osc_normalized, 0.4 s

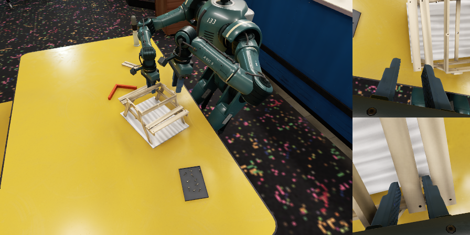R 425 29 111, 1 0 -100, 26 -96 0, 31. L 389 304 313, 14 -4 -99, 0 -100 4, 31. Base. Camera 665 1005 885, -26 -66 -70, -93 36 0

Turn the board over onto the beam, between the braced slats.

[0.004, -0.013, 0.153, 0.000, 0.000, -0.014, 0.44, 0.000, 0.000, 0.000, 0.000, 0.000, 0.000, 0.44, 0.000, 0.000, 0.000]
